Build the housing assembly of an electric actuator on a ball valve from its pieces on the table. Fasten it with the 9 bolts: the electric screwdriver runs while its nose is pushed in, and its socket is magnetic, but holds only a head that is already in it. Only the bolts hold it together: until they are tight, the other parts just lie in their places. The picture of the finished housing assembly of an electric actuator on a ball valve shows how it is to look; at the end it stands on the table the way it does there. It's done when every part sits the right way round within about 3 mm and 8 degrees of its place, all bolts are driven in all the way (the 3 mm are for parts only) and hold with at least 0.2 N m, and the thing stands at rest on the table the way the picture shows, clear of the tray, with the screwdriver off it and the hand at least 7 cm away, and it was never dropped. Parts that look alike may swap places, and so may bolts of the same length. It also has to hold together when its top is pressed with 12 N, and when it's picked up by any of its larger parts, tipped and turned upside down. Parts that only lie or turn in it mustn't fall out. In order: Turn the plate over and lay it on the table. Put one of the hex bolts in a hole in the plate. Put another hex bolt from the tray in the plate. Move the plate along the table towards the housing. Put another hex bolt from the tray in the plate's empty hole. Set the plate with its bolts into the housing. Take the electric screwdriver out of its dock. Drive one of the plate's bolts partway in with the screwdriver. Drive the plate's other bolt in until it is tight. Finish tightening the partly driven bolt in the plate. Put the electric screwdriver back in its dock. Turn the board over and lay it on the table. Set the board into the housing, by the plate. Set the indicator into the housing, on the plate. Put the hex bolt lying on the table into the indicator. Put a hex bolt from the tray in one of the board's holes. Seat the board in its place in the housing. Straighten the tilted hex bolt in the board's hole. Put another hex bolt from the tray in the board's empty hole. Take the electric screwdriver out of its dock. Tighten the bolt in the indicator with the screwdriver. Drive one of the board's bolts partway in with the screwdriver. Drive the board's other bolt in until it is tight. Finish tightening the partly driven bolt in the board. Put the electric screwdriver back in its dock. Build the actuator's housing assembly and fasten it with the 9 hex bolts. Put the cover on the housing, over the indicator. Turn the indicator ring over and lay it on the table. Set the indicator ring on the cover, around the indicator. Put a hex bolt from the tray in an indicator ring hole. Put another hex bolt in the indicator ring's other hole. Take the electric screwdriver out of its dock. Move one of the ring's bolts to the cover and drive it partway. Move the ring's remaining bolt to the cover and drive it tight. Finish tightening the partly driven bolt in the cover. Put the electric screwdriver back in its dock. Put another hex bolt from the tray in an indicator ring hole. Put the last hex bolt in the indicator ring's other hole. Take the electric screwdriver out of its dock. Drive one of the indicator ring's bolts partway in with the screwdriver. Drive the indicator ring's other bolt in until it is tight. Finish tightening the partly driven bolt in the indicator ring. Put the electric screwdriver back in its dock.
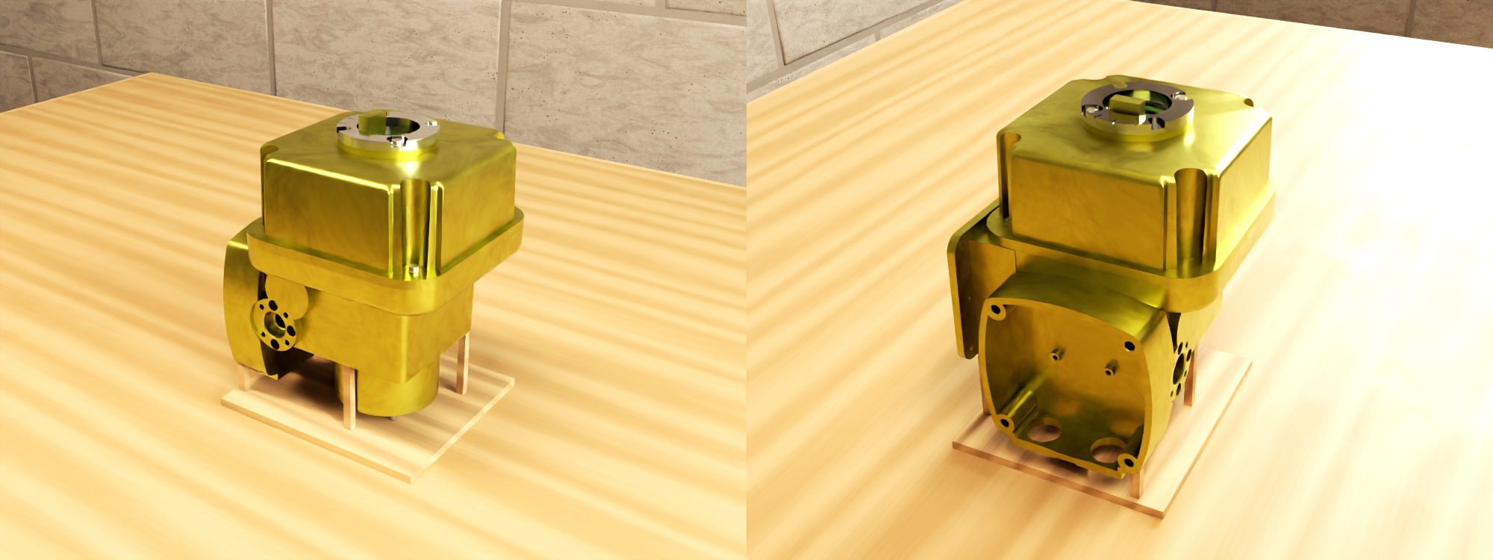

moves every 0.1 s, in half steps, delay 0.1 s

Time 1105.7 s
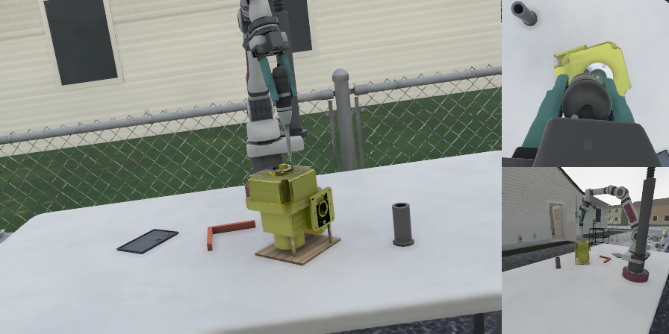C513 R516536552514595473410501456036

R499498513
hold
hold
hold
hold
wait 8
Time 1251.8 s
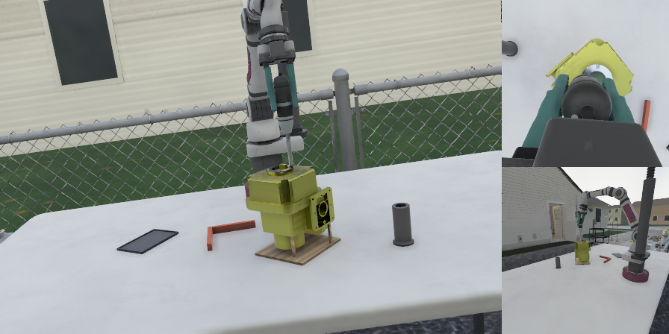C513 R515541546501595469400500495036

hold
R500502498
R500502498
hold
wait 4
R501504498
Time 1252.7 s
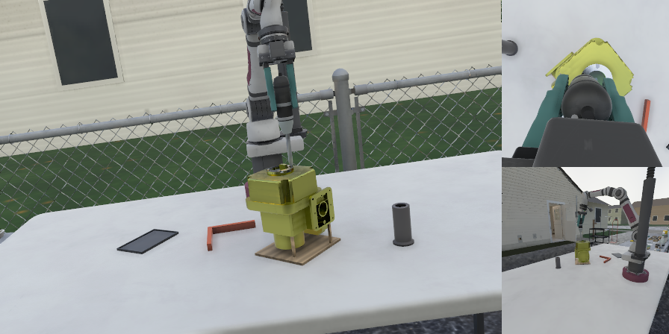C513 R515541546501595470400500495036

R501506496
hold
R501506498
hold
hold
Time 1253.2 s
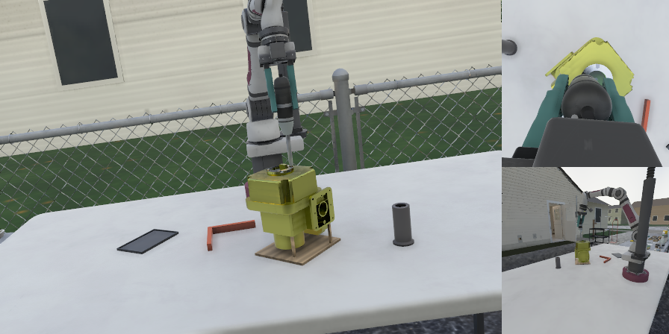C513 R515542546501595470400499495036

R500504498
R500506498
hold
hold
R500506500
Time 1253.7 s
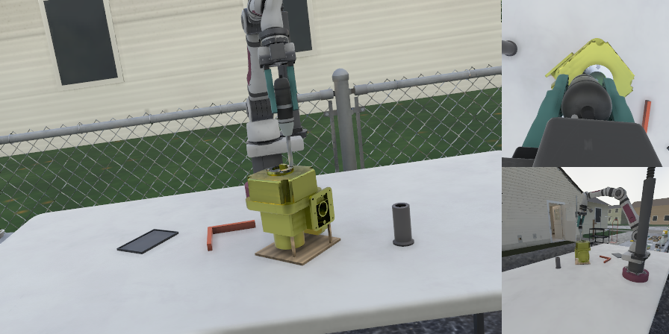C513 R515542546501595470400500495036

hold
hold
hold
R501506498
hold
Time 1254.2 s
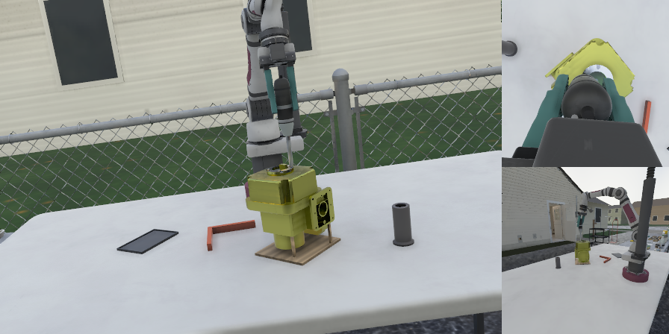C513 R515543546501595470400500495036

R500506498
R500506498
hold
hold
R500506498
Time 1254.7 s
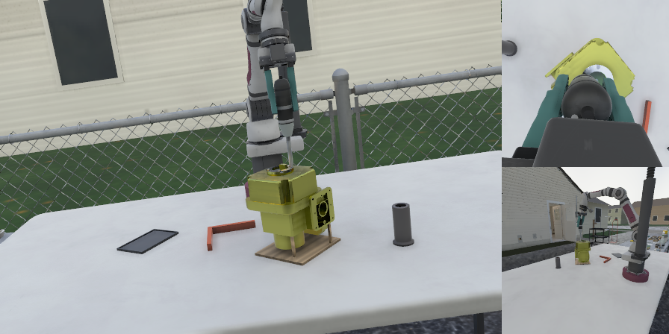C513 R515543546501595470400500495036

hold
hold
R502506500
hold
R500506498
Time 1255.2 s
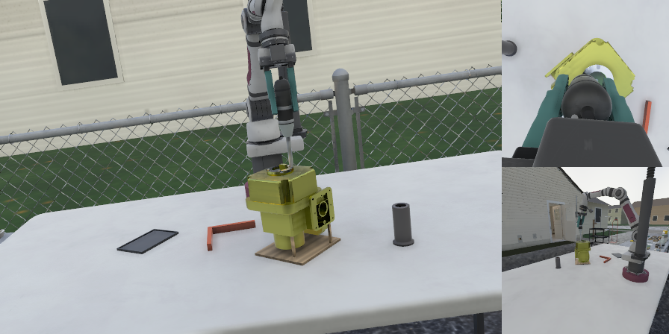C513 R515543546501595470400500495036

R500506498
hold
hold
R500506498
R500508498
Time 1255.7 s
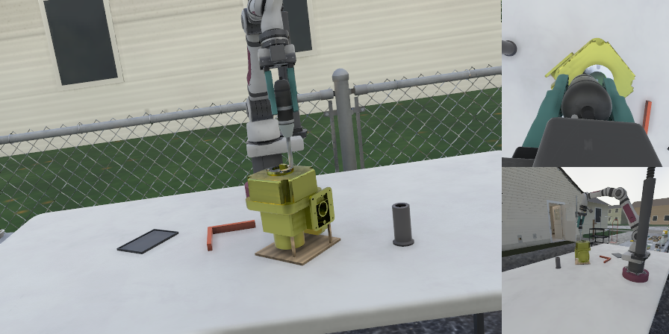C513 R515543546501595470400500495036

hold
hold
hold
hold
hold
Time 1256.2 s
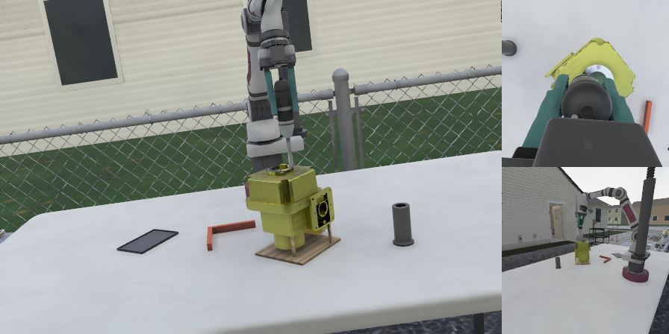C513 R515544546501595470400500495036

hold
hold
R501506498
hold
R500506498
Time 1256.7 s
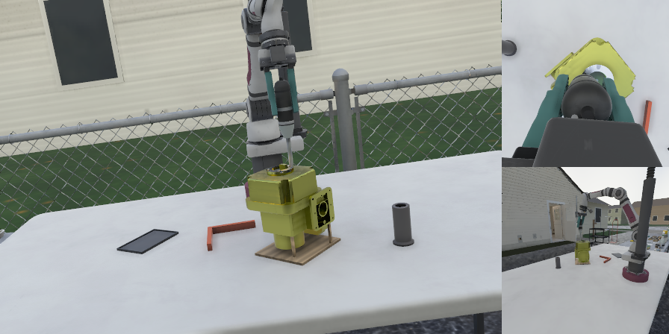C513 R515544546501595470400499494036

hold
R500506498
hold
hold
hold
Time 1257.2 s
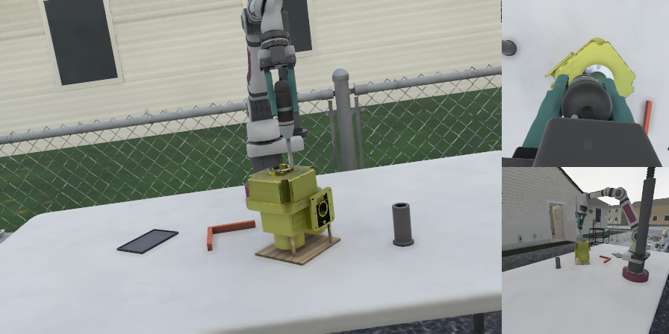C513 R515544546501595470400500495036

hold
hold
hold
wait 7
R501502498
R502498500
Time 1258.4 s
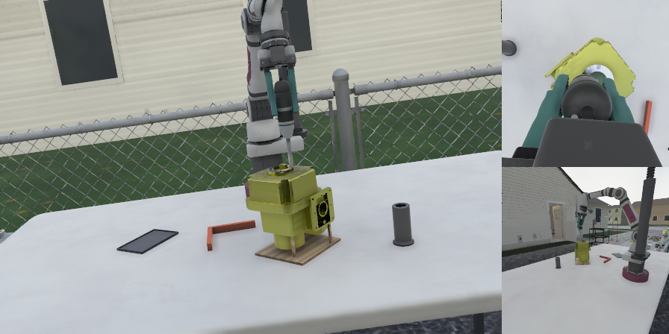C513 R515544546501595470400500495036

R502492500498502499500
R500486500
R498478499498500499500
R490472500
R480472501
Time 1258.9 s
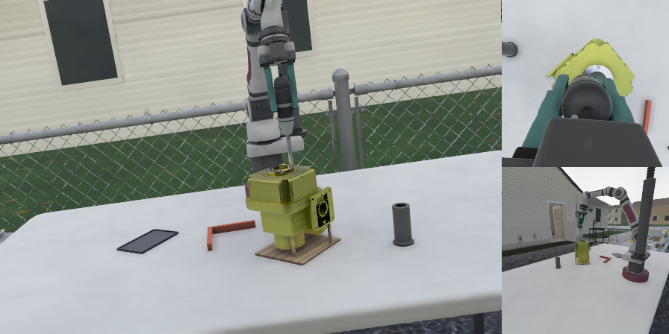C513 R514540546502595469400500495036

R469482499
R458494498
R456502498
R460510497
R471512499
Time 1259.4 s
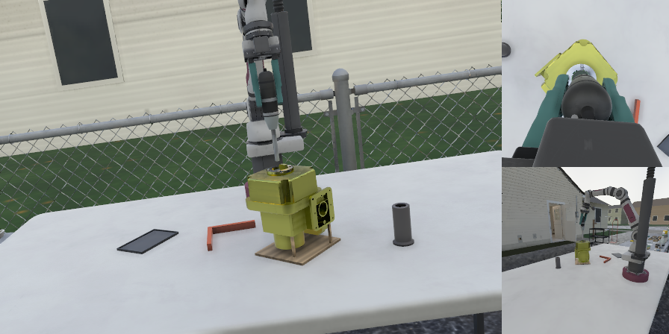C513 R506538546502595469400501495036

R484508500
R492502500
hold
hold
R500498502
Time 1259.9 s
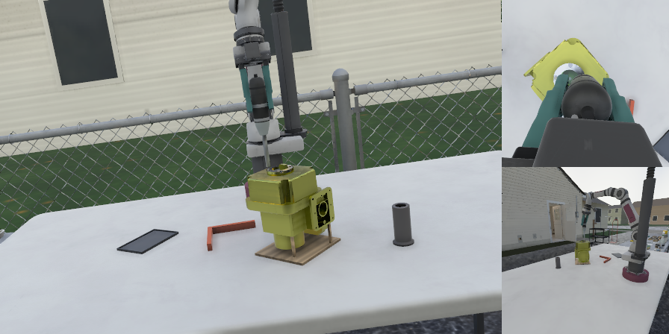C513 R501540545502595469400500495036

hold
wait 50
R500500500
R498502500
hold
R500500500
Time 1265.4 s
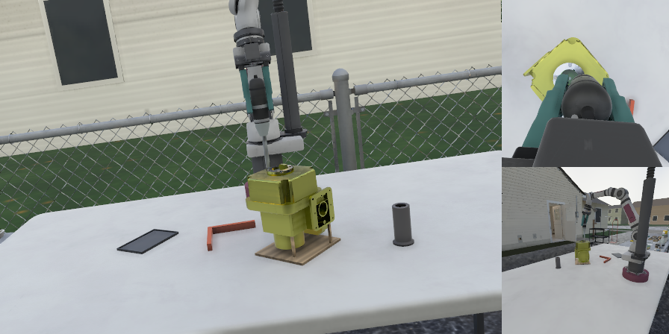C513 R501541545502595469400500495036

R500502500
R500504500
R500504500
hold
R500500502
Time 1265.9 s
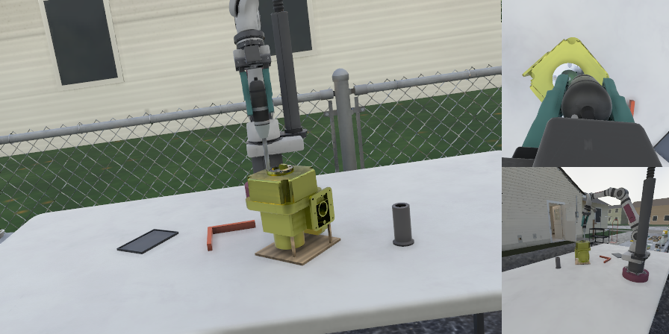C513 R501542545502595468400500495036

hold
hold
R500500500500500500500
hold
hold
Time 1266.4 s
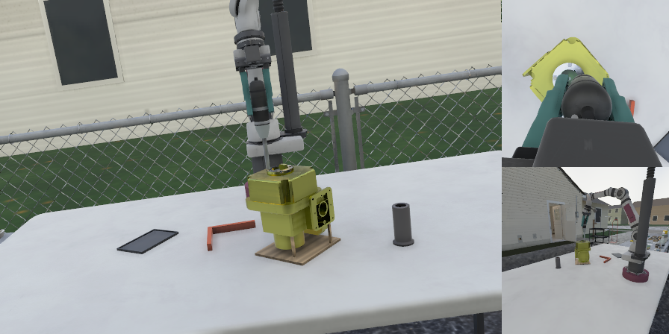C513 R501542545502595468400500495036

hold
R500502500
R500504500
R500506500
R500506500
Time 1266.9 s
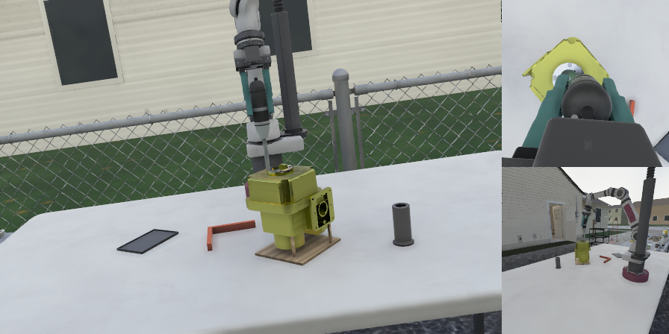C513 R501542546502595468400500495036

hold
R500506500
hold
R500506498
hold
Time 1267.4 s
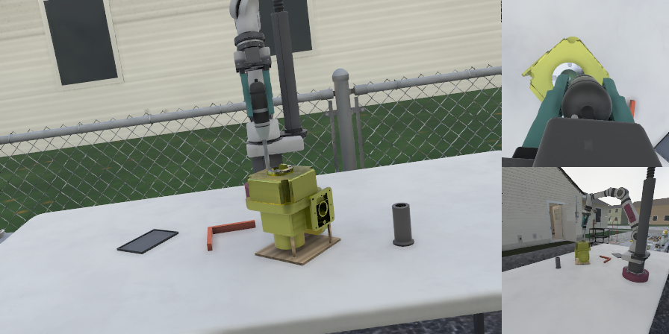C513 R501543546502595468400500495036

R500506500
R500506500
R500506498
hold
R500506500
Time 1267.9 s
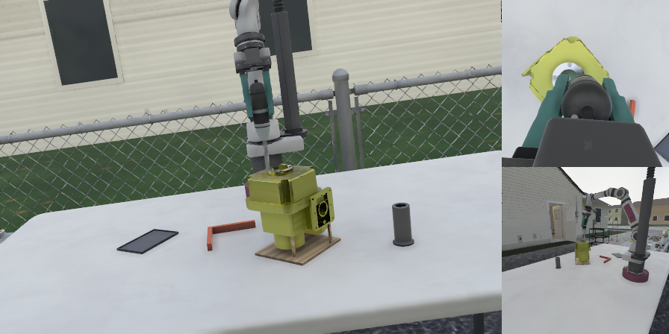C513 R501543546502595469400500495036

R500506500
hold
R500508498
hold
hold
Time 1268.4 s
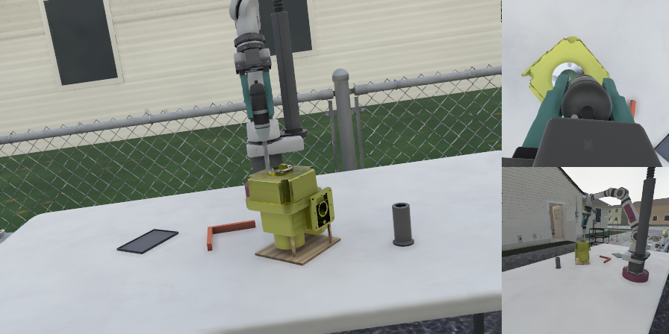C513 R501544546502595468400501495036

hold
R500506500
hold
R500508500
hold
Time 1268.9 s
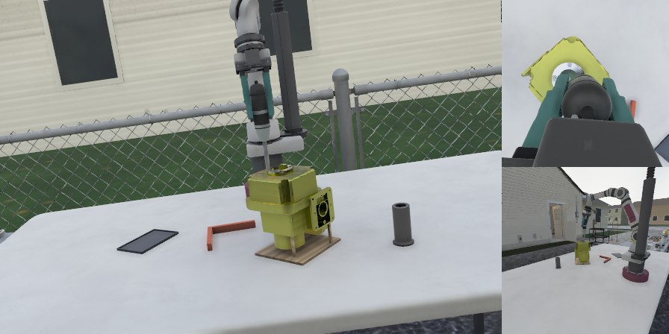C513 R501544546502595468400500495036

R500506498
hold
hold
hold
hold
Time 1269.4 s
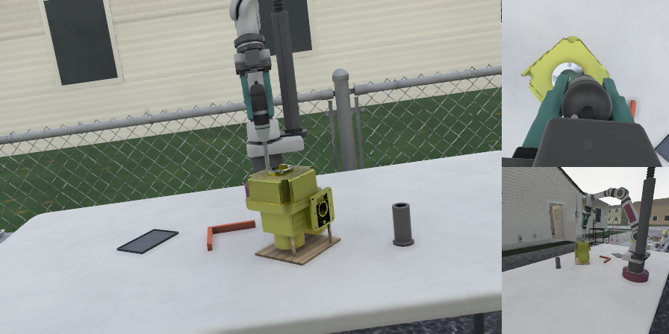C513 R501544546502595468400501495036

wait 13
R500504498
R500500498
R500494498
R501488498
R504482499
R510474498498498500500
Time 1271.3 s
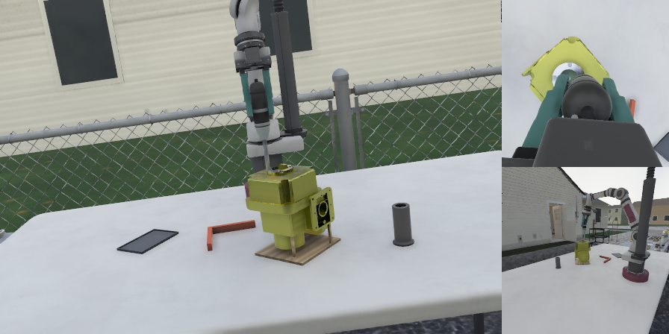C513 R501542545502595469400500495036

R522474497498494500500
R540480495500492500500
R561488489500490500500
R577496488500486500500
R589506485500484500500
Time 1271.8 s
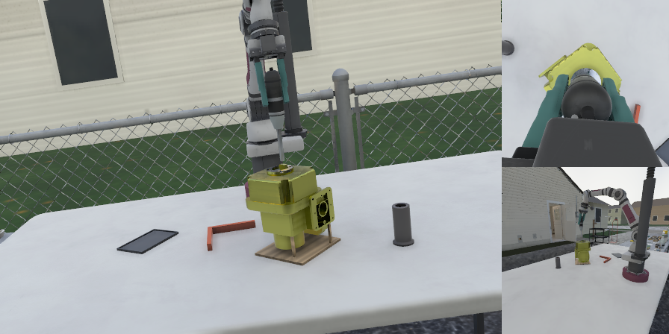C513 R512538544503595469401499489036

R597512483500484498500
R603518486500482498500
R604520489498482499500
R600522488498482499500
R600528486500482498500
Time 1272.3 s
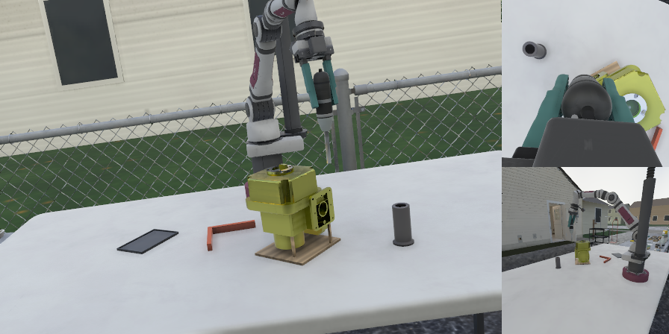C513 R542543540508595470404499471036

R597534485500482500500
R591542486500482500500
R585550488500484498500
R578558490500486498500
R564566493500488498500
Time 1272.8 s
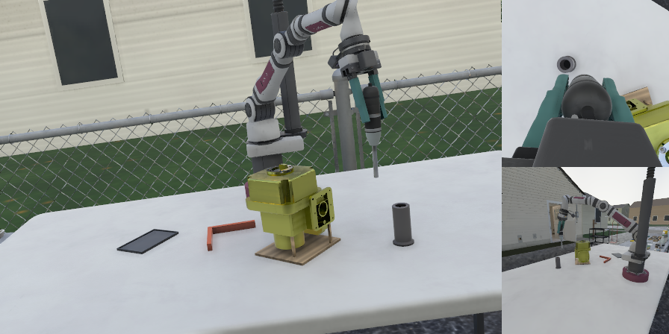C513 R567556537512595472410499457036

R548570495498492499500
R530570497498494499500
R516568498
R504566501
R500562502
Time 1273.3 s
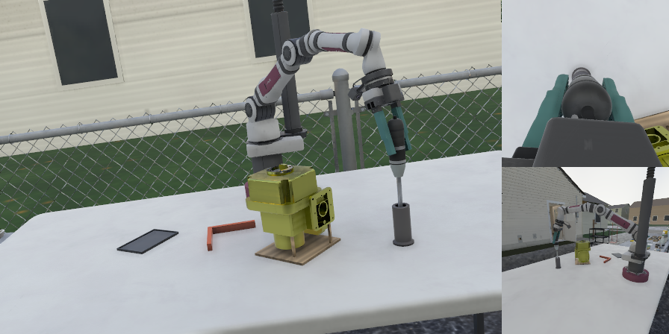C513 R574576536514595472412499453036

R499558502
R498550500
R496540501
R496532501
R498524500
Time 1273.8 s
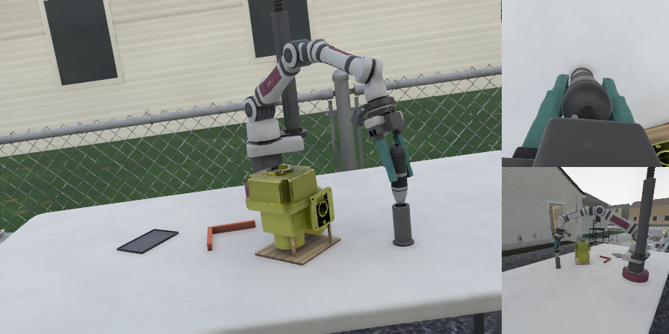C513 R574589536514595471412499453036

R500516500
R500510500
R500504500
hold
hold
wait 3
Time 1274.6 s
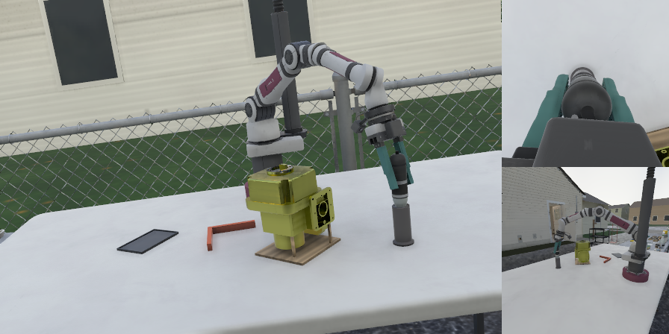C513 R574592536514595472412499453036

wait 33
R500502498500500502520
hold
R500502498500500500500
hold
hold
hold
